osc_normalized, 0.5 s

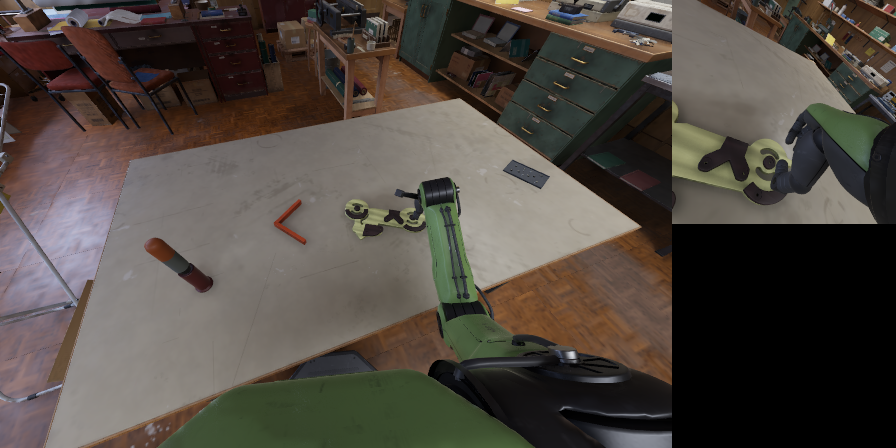R 571 -314 813, 3 -3 -100, 87 -49 4, 16, tips 17 25 106, 17 69 107, 6 44 74, -10 40 66. Base. Head -5 54. Camera 123 -7 1384, 59 -5 -81, -9 -100 0

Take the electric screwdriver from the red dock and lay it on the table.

[0.004, 0.000, 0.056, 0.000, 0.000, 0.000, 0.66, 0.001, 0.001, 0.006, 0.000, 0.006, 0.010, 0.000, 0.000, 0.000, 0.000, 0.000, 0.000, 0.000, 0.000, 0.000, 0.000, 0.000]
